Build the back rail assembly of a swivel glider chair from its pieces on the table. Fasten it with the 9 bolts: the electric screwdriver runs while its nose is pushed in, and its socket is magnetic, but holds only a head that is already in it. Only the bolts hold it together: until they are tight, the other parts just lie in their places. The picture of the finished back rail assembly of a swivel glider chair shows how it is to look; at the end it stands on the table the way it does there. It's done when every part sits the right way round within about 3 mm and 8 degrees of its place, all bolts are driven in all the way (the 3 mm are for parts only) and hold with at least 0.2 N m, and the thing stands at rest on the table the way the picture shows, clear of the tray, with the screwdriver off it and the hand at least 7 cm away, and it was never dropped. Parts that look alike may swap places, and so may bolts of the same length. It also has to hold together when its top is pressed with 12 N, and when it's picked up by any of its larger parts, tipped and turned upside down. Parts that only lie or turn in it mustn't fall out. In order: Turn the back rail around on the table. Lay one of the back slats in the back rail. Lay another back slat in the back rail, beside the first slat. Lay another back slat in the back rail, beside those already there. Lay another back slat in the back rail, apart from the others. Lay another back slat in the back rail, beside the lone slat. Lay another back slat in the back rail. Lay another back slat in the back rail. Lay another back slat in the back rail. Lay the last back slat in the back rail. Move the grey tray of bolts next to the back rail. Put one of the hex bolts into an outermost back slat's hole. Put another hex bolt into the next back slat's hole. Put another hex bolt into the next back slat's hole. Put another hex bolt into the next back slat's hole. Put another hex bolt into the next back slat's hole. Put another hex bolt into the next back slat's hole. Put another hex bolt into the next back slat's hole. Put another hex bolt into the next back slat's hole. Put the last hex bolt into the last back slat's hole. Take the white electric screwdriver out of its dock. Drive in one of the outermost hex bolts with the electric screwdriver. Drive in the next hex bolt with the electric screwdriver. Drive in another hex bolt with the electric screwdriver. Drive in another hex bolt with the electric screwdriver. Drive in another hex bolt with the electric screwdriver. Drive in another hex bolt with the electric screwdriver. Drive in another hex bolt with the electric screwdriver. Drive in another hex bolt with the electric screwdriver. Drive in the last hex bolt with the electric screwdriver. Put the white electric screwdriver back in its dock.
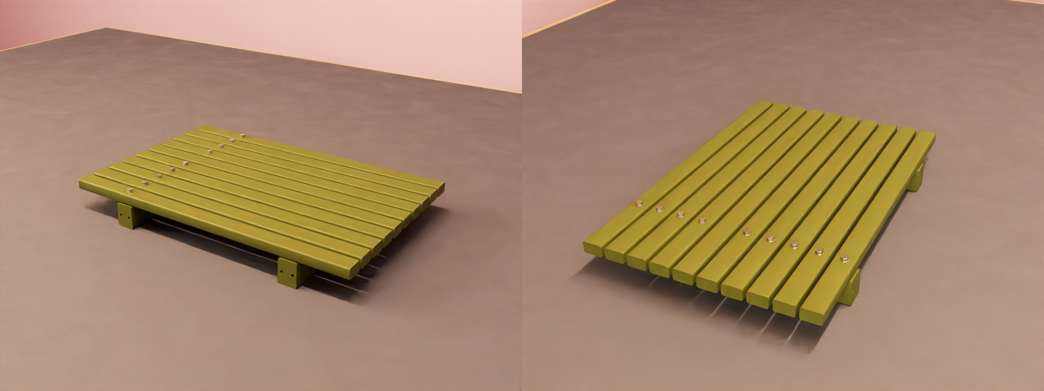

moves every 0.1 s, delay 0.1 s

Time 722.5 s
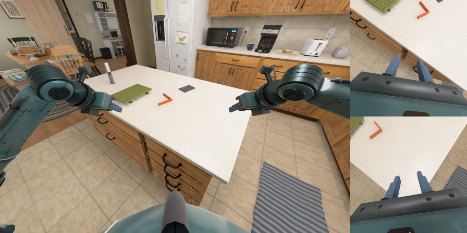C539 R564566345493577563599498513044e625540266 L439566342506577564599505485045e382568275 E500539

B488463517
B489463517
B489464517
B489465516
B489466515
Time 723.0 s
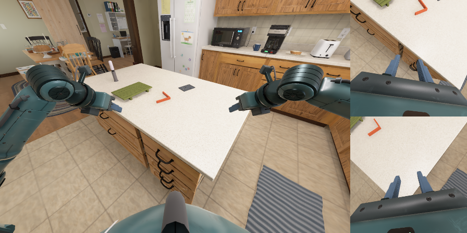C539 R564567345493578563599498513044e625540266 L439566342506577563599505485045e383568274 E500539

B490467515
B490468515
B490468515
B490469514
B491471513
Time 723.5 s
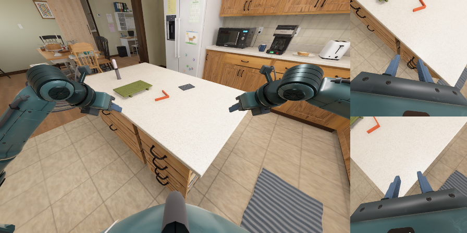C539 R564567345493577563599498513044e625540266 L439566342506577563599505485045e383568274 E500539

B491472513
B491472513
B492473512
B492475512
B492476511
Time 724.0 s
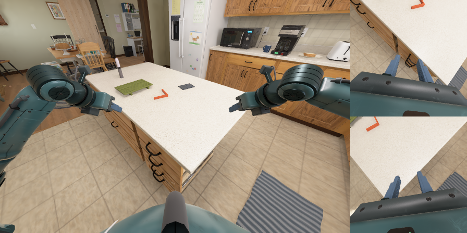C539 R564567345493577563599498513044e625540266 L439566342506577564599505485045e383568274 E500539

B492477511
B493478510
B494479510
B494480509
B494481508
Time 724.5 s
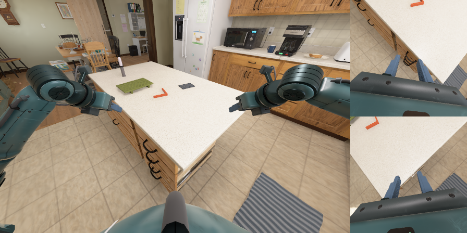C539 R564567345493578563599498513044e626540266 L439566342506577563599505485045e383568274 E500539

B494483508
B495484507
B495485507
B496487506
B496488506
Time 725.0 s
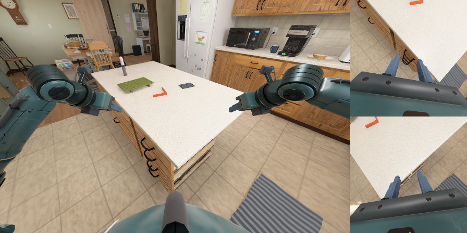C539 R564567345493578563599498513044e626540266 L439566342506577563599505485045e384568274 E500539

B497489505
B497490504
B497492503
B498494503
B498495503
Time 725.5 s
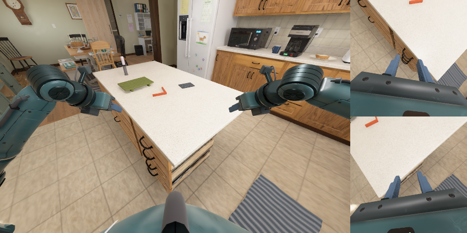C539 R564567345493577563599498513044e626540266 L439566342506577563599505485045e384568274 E500539

B499496502
B499497501
hold
hold
B501498501
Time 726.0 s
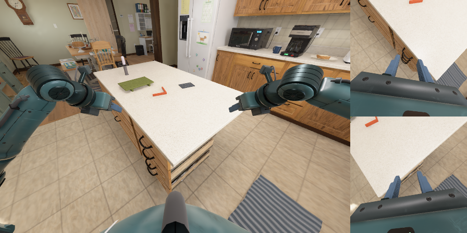C539 R564567345493577563599498513044e627540266 L439566342506577563599505485045e384568273 E500539

B502496501
B502495501
B503494501
B504492501
B505490501
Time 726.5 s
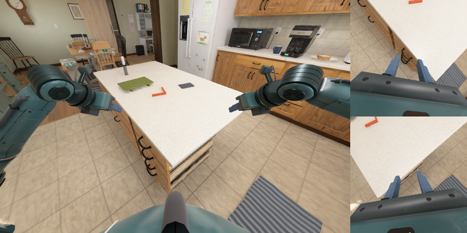C539 R564566345493577563599498513044e626540266 L439566342506577563599505485045e384568273 E500539

B505489502
B506487502
B507486502
B507484502
B508483503
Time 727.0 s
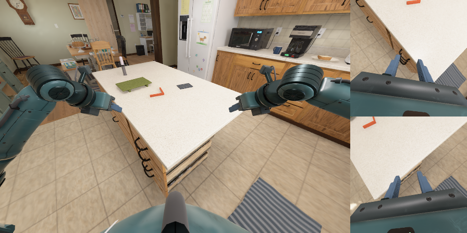C539 R564567345493577563599498513044e626540265 L439566342506577563599505485045e383568273 E500539

B509481503
B510480503
B510479503
B511477504
B511476504
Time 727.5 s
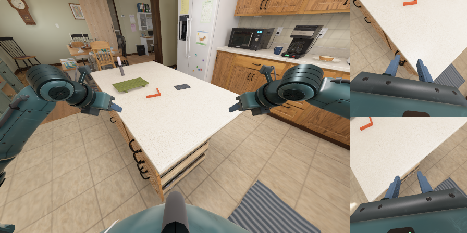C539 R564567345493578563599498513044e625540265 L439566342506577563599505485045e383568273 E500539

B512475504
B513474504
B513472504
B513471504
B514470504
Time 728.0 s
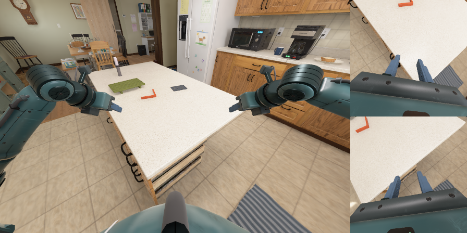C539 R564567345493578563599498513044e625540265 L439567342506577563599505485045e383568273 E500539

B515469505
B516468505
B516467505
B516466505
B517465506
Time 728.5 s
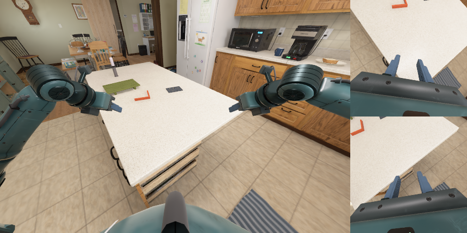C539 R564567345493578563599498513044e625540265 L439566342506577563599505485045e382568273 E500539

B517464506
B518463506
B518463505
B518462506
B518461506
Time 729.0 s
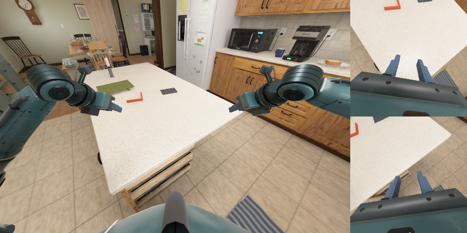C539 R564567345493578563599498513044e625540265 L439566342506577563599505485045e382568273 E500539

B519461506
B519461506
B519460506
B519459506
B520459506
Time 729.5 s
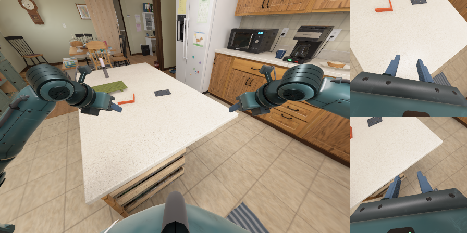C539 R564566345493577563599498513044e625540265 L439567342506577563599505485045e382568273 E500539

B520459507
B520459507
B520458506
B520458506
B520458506
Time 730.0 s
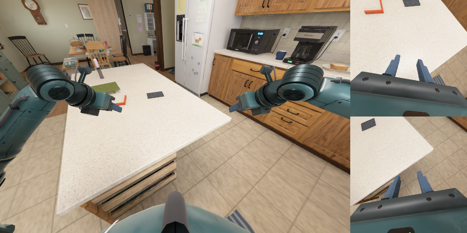C539 R564567345493577563599498513044e624540265 L439566342506577563599505485045e382568272 E500539

B520459507
B520459507
B520459506
B519459506
B519459506
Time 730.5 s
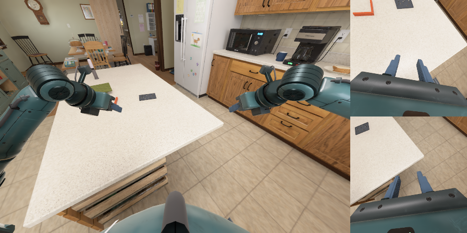C539 R564567345493578563599498513044e624540264 L439566342506577563599505485045e382568272 E500539

B519459506
B520460506
B519460506
B519461506
B518461506
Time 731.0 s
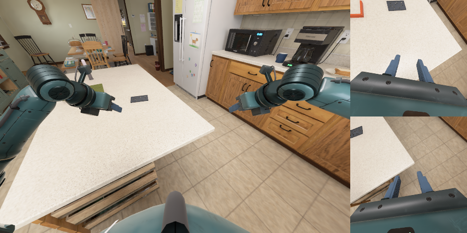C539 R564567345493578563599498513044e625540264 L439567342506577563599505485045e382568272 E500539

B518462506
B518463506
B518463506
B517464506
B517465505
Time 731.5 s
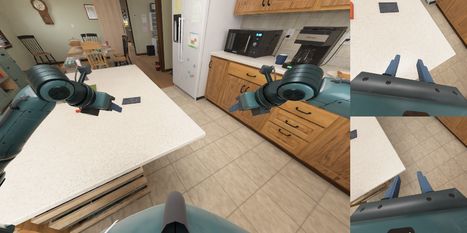C539 R564567345493578563599498513044e625540264 L439567342506577563599505485045e382568273 E500539

B517466505
B516467505
B515468505
B515469505
B514470505
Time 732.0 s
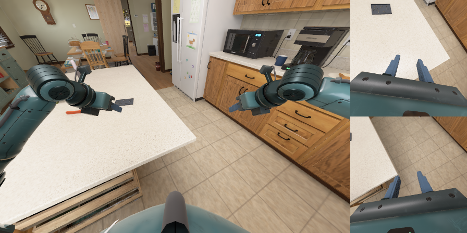C539 R564567345493577563599498513044e625540265 L439566342506577563599505485045e383568273 E500539

B514471505
B513472504
B513473504
B512474504
B512475504
